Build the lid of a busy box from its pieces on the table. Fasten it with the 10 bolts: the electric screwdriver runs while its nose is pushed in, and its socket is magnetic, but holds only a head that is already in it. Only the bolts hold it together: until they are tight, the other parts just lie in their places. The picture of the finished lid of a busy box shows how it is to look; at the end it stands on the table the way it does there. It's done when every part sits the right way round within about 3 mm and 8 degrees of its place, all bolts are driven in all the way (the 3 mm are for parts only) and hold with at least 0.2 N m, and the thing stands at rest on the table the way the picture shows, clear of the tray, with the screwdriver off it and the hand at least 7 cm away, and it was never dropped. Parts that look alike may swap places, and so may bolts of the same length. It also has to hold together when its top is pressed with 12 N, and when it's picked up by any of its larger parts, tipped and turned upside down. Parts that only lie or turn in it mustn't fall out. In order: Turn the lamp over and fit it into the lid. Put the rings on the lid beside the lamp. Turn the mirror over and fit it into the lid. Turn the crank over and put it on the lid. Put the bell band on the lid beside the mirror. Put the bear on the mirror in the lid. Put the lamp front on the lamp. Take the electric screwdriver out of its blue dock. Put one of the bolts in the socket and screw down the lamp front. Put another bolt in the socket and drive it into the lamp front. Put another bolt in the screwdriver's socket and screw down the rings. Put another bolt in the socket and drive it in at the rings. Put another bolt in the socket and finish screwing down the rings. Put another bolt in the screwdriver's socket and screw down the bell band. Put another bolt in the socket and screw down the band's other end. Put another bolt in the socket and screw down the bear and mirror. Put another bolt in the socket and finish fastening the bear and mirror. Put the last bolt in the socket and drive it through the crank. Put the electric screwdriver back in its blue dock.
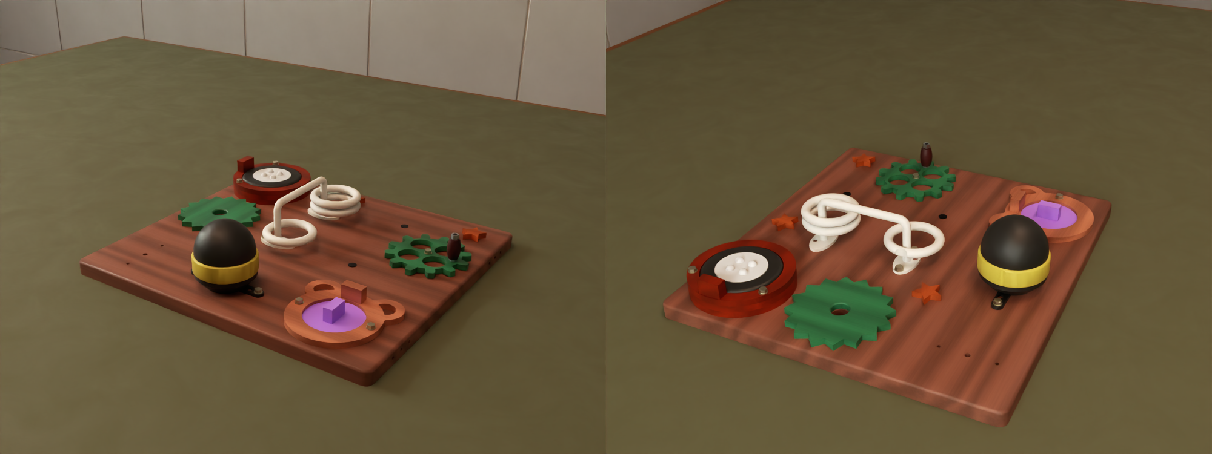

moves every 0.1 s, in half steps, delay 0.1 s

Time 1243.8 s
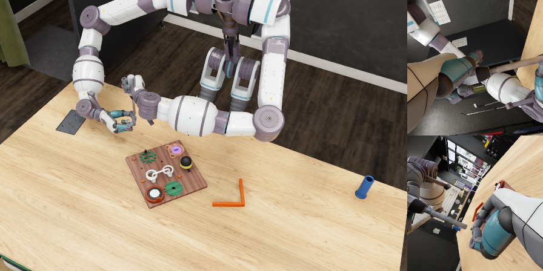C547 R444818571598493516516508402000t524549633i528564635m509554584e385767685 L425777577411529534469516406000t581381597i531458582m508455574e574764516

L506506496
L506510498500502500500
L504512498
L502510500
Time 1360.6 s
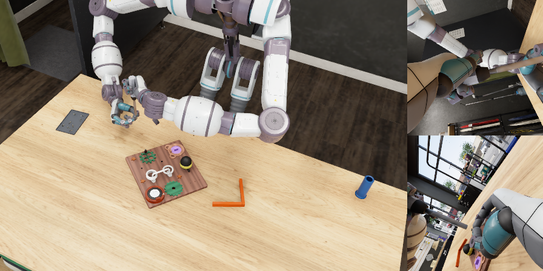C547 R443818570589493454455509411000t524550633i528566636m509555584e391764712 L426778574408529525479516404000t582381597i531459581m507455572e579766517

L506496510
L509492520
L515490529500498500500
L509492518
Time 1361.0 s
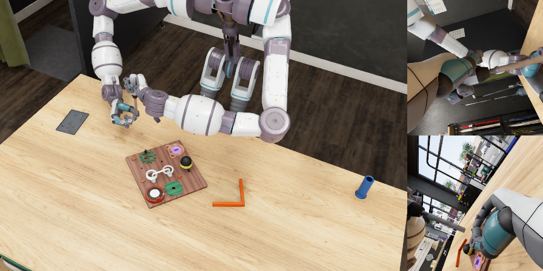C547 R443818570589493454455509411000t524550633i528566636m509555584e391764712 L428776578407529524479516403000t582381597i531459581m507455572e580766516

L498500492
L487506470
L487508470500500498500
L491504482
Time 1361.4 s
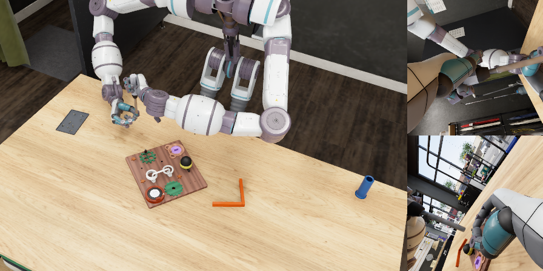C547 R443818570589493454455509411000t524550633i528566636m509555584e391764712 L427777575407528524480516403000t582381597i531459581m507455572e580766517

hold
hold
hold
hold
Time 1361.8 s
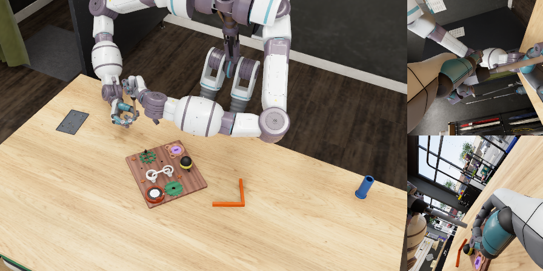C547 R443818570589493454455509411000t524550633i528566636m509555584e391764712 L426777573407529524480516403000t582381597i531459581m507455572e579766517

hold
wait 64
L502498500
L510494496
L520486491
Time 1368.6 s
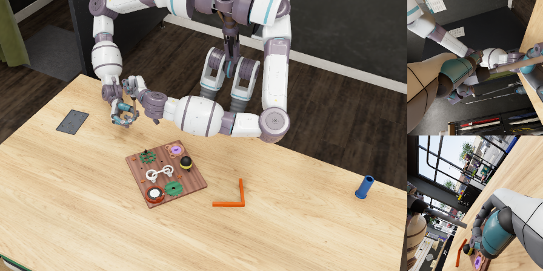C547 R443818570589493454455509411000t524550633i528566636m509555584e391764712 L427777573407529524480516403000t582381597i531459581m507455572e580766517

L535478485
L543474481
L537476483e534478489
L522482489
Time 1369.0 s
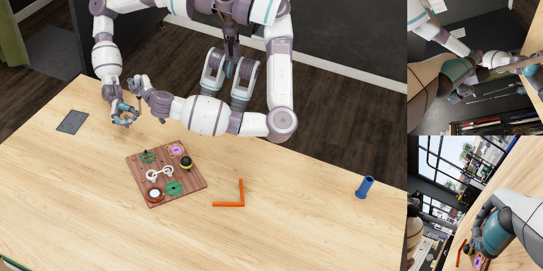C547 R443818570589493454455509411000t524550633i528566636m509555584e390764712 L434772570407529524480516403000t582381597i531459581m507455572e588763515

L508490496
hold
hold
hold
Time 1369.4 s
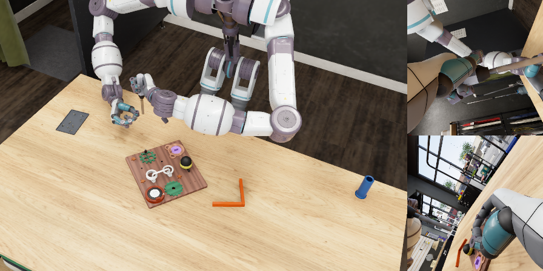C547 R443818570589493454455509411000t524550633i528566636m509555584e390764712 L435771570407529524480516403000t582381597i531459581m507455572e589762514

hold
hold
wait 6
R498500500
R492500502500498504500
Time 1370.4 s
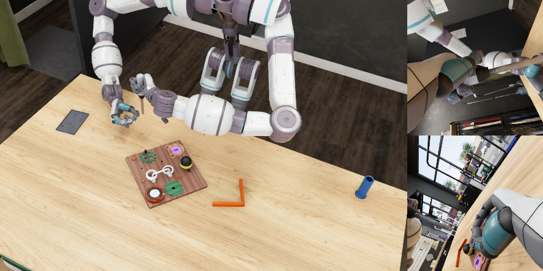C547 R443818570589493454455509411000t524550633i528566636m509555584e390764712 L435771570407529524480516403000t582381597i531459581m507455572e589762514

R484500503498496508500
R470498509497490516500
R456498512499484522500
R443496516499480528500
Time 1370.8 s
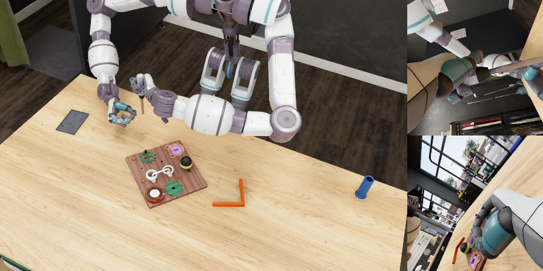C547 R438818572592502460460503408000t524550633i528566636m509555584e387757710 L435771570407529524480516403000t582381597i531459581m507455572e589762514

R437498518499478532500
R435496518499478534500
R435494516499478534500
R437496516499476534500
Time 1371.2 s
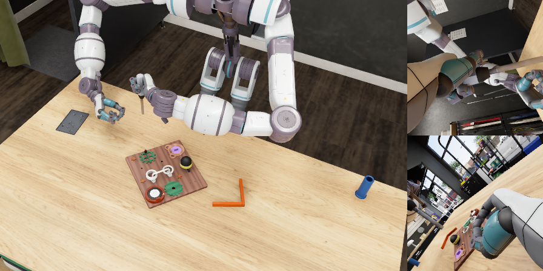C547 R425819576594523474474495403000t524550633i528566636m509555584e381746707 L435771570407529524480516403000t582381597i531459581m507455572e589762514

R437496518499476534500i500497498
R439494518499478532500
R441494518499478532500
R441496518499476534500
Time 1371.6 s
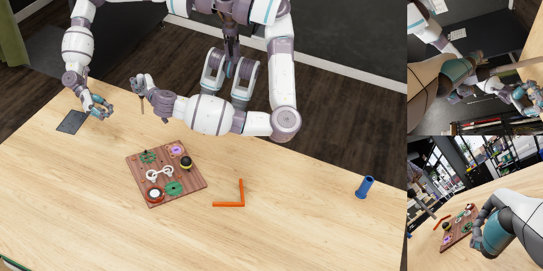C547 R412819580589544488492490401000t524550633i528566636m509555584e379739705 L435771570407529524480516403000t582381597i531459581m507455572e589762514

R439496520499476534500
R441498520499476534500
R439498520499478534500
R439498518499478534500
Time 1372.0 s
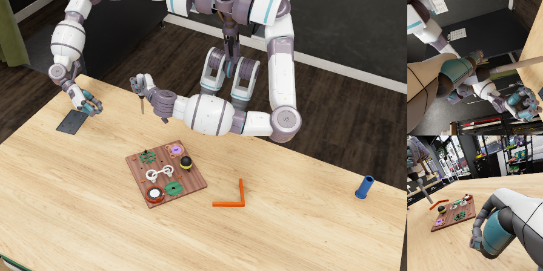C547 R400819585577564501511489401000t524550633i528566636m509555584e377735704 L435771570407529524480516403000t582381597i531459581m507455572e589762514

R439498518499478532500
R441498520499476532500
R443500520499476534500
R445502518499476534500
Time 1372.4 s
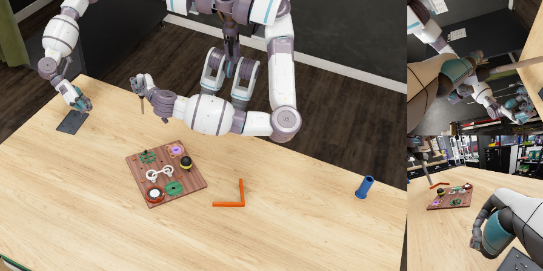C547 R388820589562578510526492404000t524550633i528566636m509555584e377733703 L435771570407529524480516403000t582381597i531459581m507455572e589762514

R449506518497478532500
R451510518495478532500
R457514519493478532500
R461522517491476530500
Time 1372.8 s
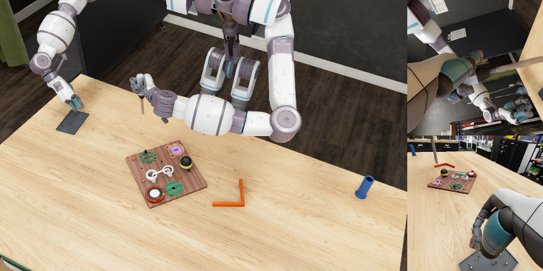C547 R376822593540590515542497409000t524550633i528565635m509555584e376731702 L435771570407529524480516403000t582381597i531459581m507455572e589762514

R465530517489476530500
R471540517487476528500
R475546515485476526500
R482554513483476523500
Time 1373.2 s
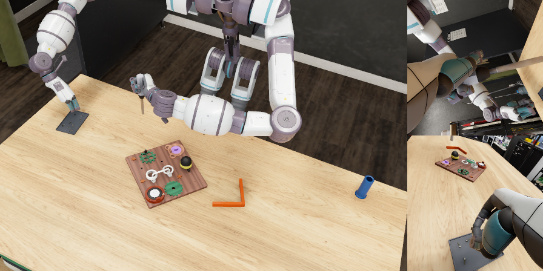C547 R368831596517598511559499419000t524550633i528565635m509555584e376731703 L435771570407529524480516403000t582381597i531459581m507455572e589762514

R486556512483478521500
R490552510485482520500
R492546510487486516500
R496536506492490510500
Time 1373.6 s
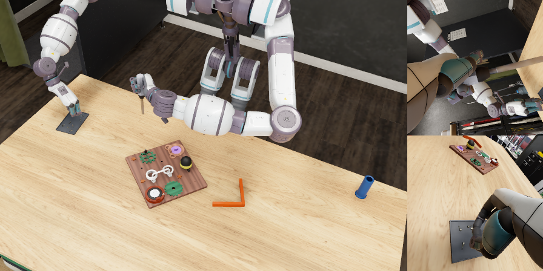C547 R365841598503600502570500428000t524550633i528565635m509555584e377733704 L435771570407529524480516403000t582381597i531459581m507455572e589762514

R498528504
R500518500498498502500
R500514500
R500508498
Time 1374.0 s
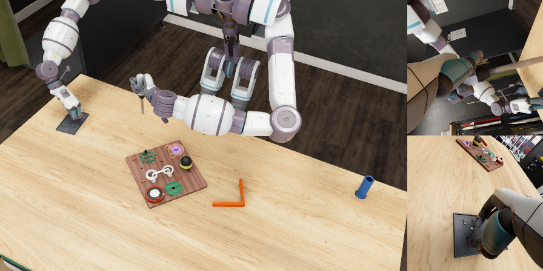C547 R364846598501600500572499430000t524550633i528565635m509555584e377735703 L435771570407529524480516403000t582381597i531459581m507455572e589762514

Ri500499499
Rt500501500i500499500
R500500500t500499500i500501500
hold
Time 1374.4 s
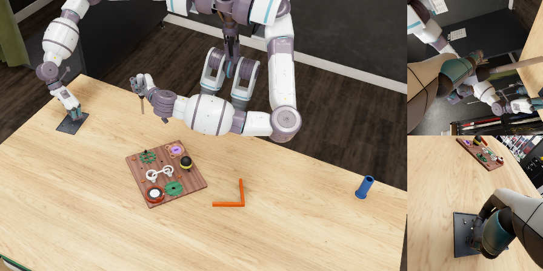C547 R364847598500600500571500430000t524549633i528565635m509555584e377736703 L435771570407529524480516403000t582381597i531459581m507455572e589762514

Rt500498500i500502500
Rt500498500i500503500m500500501
Rt500494500i499506500m500500503
Rt500493500i499508500m500499505
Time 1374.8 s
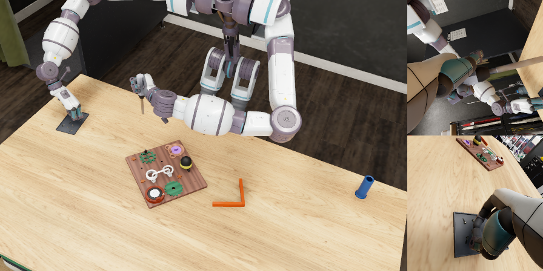C547 R364847598500600500571500430000t524546633i528569635m509555585e377736703 L435771570407529524480516403000t582381597i531459581m507455572e589762514

Rt500495500m500499506
Rm500500505
hold
hold
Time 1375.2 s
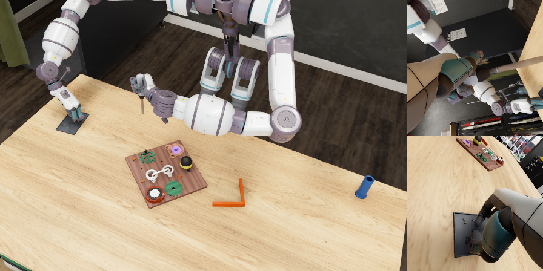C547 R364847598500600500571500430003t524541633i527575635m509554593e377736703 L435771570407529524480516403000t582381597i531459581m507455572e589762514

Rm500500501
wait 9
R500498500
R498494500
R496488496
R492482492
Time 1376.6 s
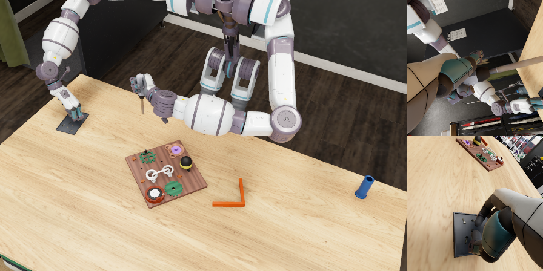C547 R364846598500600500571500430003t524541633i527575635m509554593e377735703 L435771570407529524480516403000t582381597i531459581m507455572e589762514

R490478490
R490476490
R492480492
R496488494
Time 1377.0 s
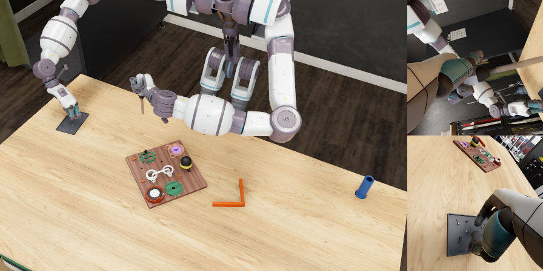C547 R362841596500600500571500430003t524541633i527575635m509554593e377734703 L435771570407529524480516403000t582381597i531459581m507455572e589762514

R498494498
hold
hold
R500500500
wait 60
R500492500
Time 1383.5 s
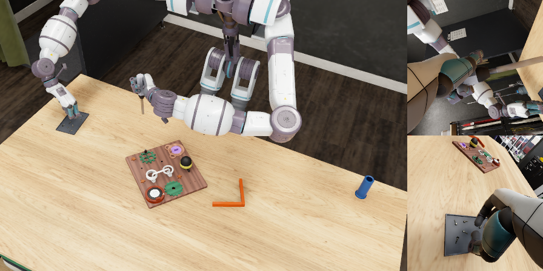C547 R362840596500600500571500430003t524541633i527575635m509554593e377734702 L435771570407529524480516403000t582381597i531459581m507455572e589762514

R498482498500500498500
R498458498502500496500
R500438500504500494500
R500418500504500494500
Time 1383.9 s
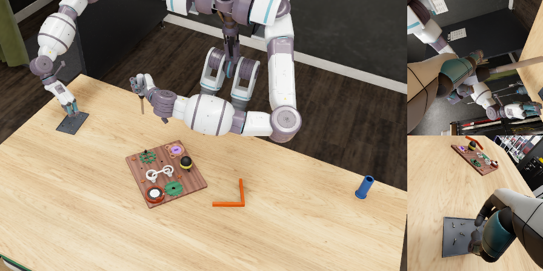C547 R362833595503600501571499430003t524541633i527575635m509554593e376731703 L435771570407529524480516403000t582381597i531459581m507455572e589762514

R498412500506500492500
R496454498506500490500
R496522498506500490500
R496574498506500490500
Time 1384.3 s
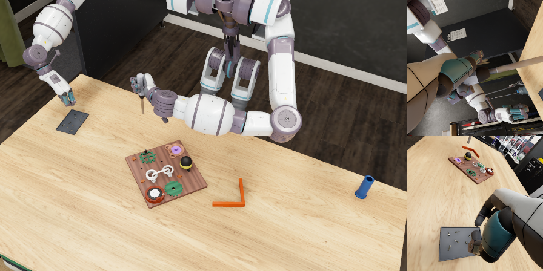C547 R362824595508600505571498430003t524541633i527575635m509554593e376730703 L436771570407529524480516403000t582381597i531459581m507455572e589762515

R496586500506500492500 L498500498
R498576500504500494500e501544470
R500560498502500496500
R498538498
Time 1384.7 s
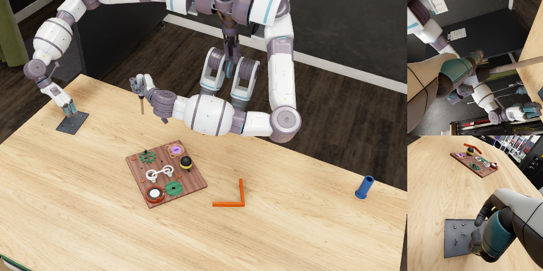C547 R361839595513599508571496430003t524541633i527575635m509554593e376740697 L435771569407529524480516403000t582381597i531459581m507455572e589762514

R500528502502500498500
R498514502
hold
hold
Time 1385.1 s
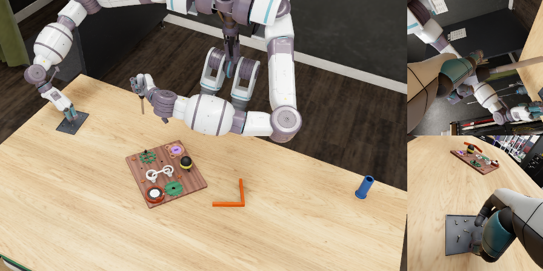C547 R361843595515599509571496430003t524541633i527575635m509554593e377743695 L435771569407529524480516403000t582381597i531459581m507455572e589762514

hold
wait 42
R502502500
R506506502
R510512506
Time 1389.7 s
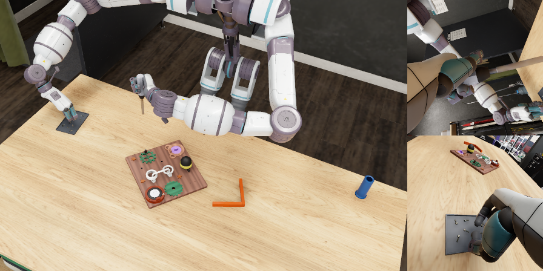C547 R361843595514599509571496430003t524541633i527575635m509554593e377743695 L435771569407529524480516403000t582381597i531459581m507455572e589762514

R514518512
R514520512
R510520508
R504516502
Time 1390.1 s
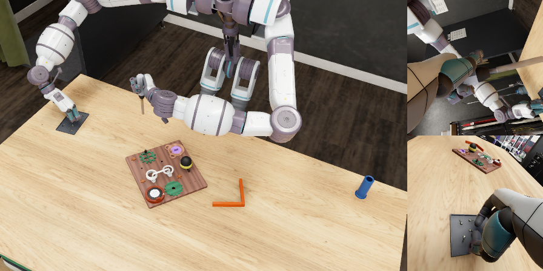C547 R364847597514599509571496430003t524541633i527575635m509554593e377743696 L435771569407529524480516403000t582381597i531459581m507455572e589762514

R502514500
R500510500
R500508500
hold
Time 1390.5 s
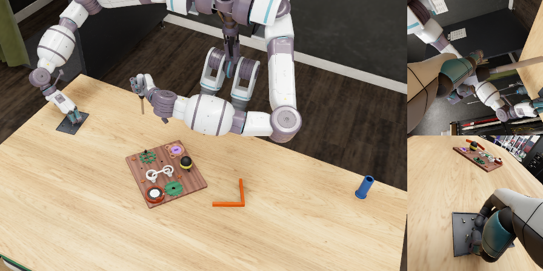C547 R364849597514599509571496430003t524542633i527575635m509554593e377744696 L435771569407529524480516403000t582381597i531459581m507455572e589762514

hold
hold
R502504500500500500500
Rt499499501
L500498500
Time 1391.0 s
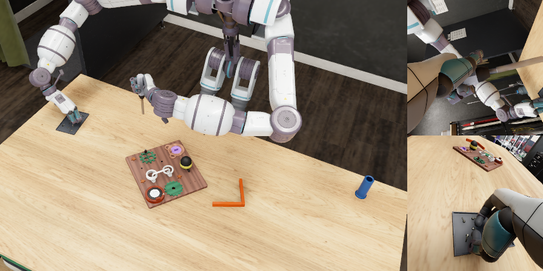C547 R364849597514599509571496430003t524542633i527575635m509554593e377744696 L435771570407529524480516403000t582381597i531459581m507455572e589762514

R500504500
Rt500499502
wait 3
Rt499498502
hold
hold
R500506500
hold
Rt500503500i500496500
Rt500504500i500495500
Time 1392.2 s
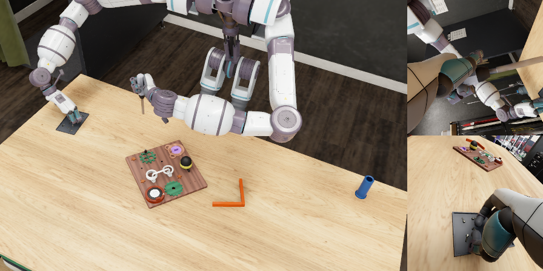C547 R364849597514599509571496430002t524542633i527574635m509554593e377744696 L435771570407529524480516403000t582381597i531459581m507455572e589762514

hold
Rt500503500i501495500
Rt500502501i501495500
Rt500502501i501495500
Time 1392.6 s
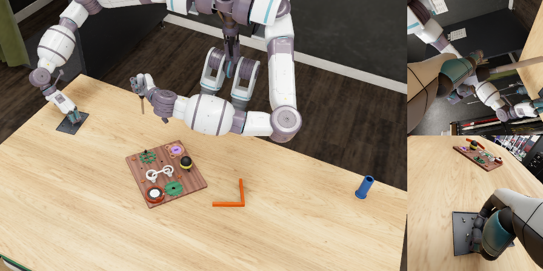C547 R364849597514599509571496430000t525547632i528568635m509554593e377744696 L435771570407529524480516403000t582381597i531459581m507455572e589762514

Rt500503501i500497500
hold
Rt500503500
Rt500499500
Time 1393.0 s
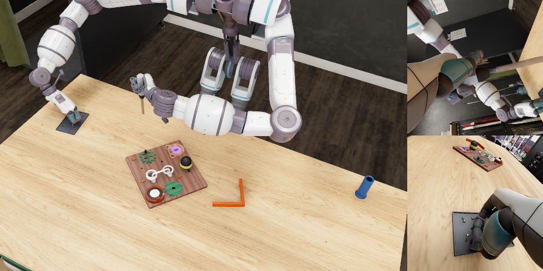C547 R364849598514599509571496430000t525549633i528565635m509554593e377744696 L435771570407529524480516403000t582381597i531459581m507455572e589762514

Rt500500499i501498499m500500498
Rm500499496
Rt500501500i500498499
Rm500500496
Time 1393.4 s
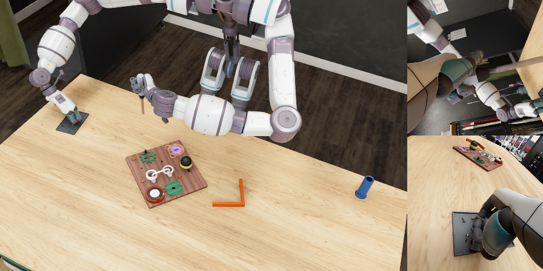C547 R364849597514599509571496430000t525548632i528565635m509554589e377744696 L435771569407529524480516403000t582381597i531459581m507455572e589762514

Rm500500496
hold
R500502500m500501498
R500500500
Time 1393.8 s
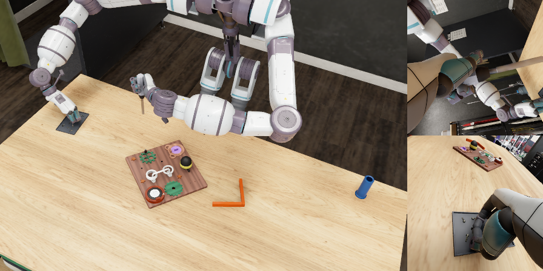C547 R364849597514599509571496430000t525548632i528565635m509554585e377744696 L435771569407529524480516403000t582381597i531459581m507455572e589762514

R502492500m500501499
R502484502
R506464502506504494500
R514444502512508488500
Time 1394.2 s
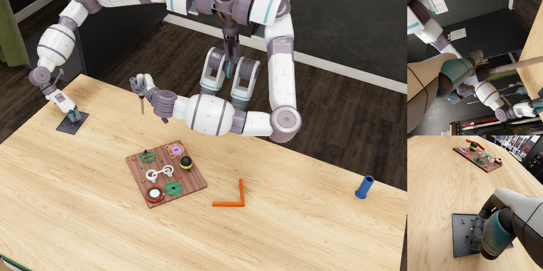C547 R364846598515598510570496429000t525548633i528564635m509555584e377742697 L435771569407529524480516403000t582381597i531459581m507455572e589762514

R520426501519512483500t500502499
R522416503523516479500
R528418505523518475500
R538428509523516473500
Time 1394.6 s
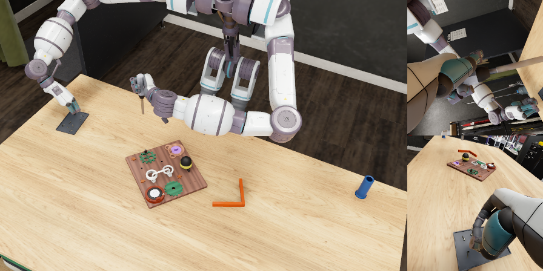C547 R370829599530593521562498422000t524548633i528564635m509555584e376736698 L435771569407529524480516403000t582381597i531459581m507455572e589762514

R546444512523516473500
R552456514523516473500
R563472516521518471500
R575484519521518471500
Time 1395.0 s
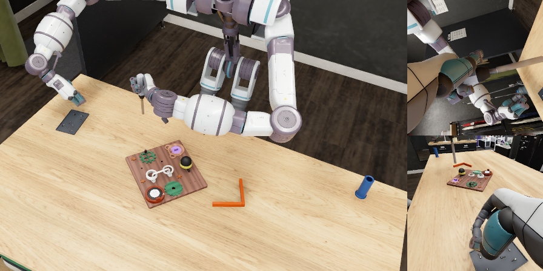C547 R381819602549582530552500415000t524548633i528564635m509555584e376733701 L435771569407529524480516403000t582381597i531459581m507455572e589762514

R583494521519516471500
R585500521519516469500i500499500
R583504517517518469500
R582504511517518469500
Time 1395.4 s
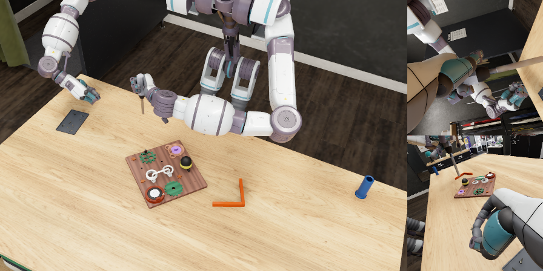C547 R399818606568565534542502409000t524549633i528564635m509555584e377731704 L435771569407529524480516403000t582381597i531459581m507455572e589762514

R578504495515516469500
R575506481513516468500
R571506464513516468500
R570506452511518468500
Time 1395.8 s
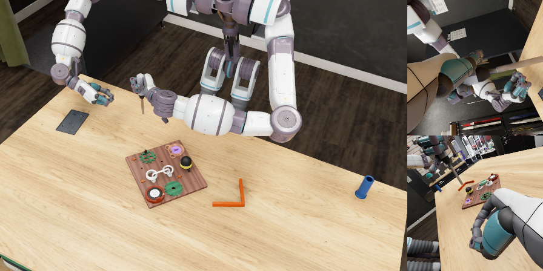C547 R416818603584545531532504405000t524549633i528564635m509555584e377736703 L435771570407529524480516403000t582381597i531459581m507455572e589762514

R566506440509518468500
R560508434509518466500
R558506430509518466500 L496492502498498498500
R559506428509518466500 L488482504498496498500
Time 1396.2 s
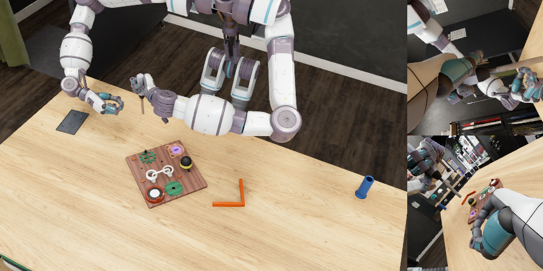C547 R427818591594524523523504403000t524549633i528564635m509555584e379746699 L435771569407529524480516403000t582381597i531459581m507455572e589762514

R556504432509516468500 L472462509500492500500
R552506436509516472500e515556469 L458446513500486500500
R544504445507514476500 L453440516500484498500
R534504455505512480500 L457444517498486498500
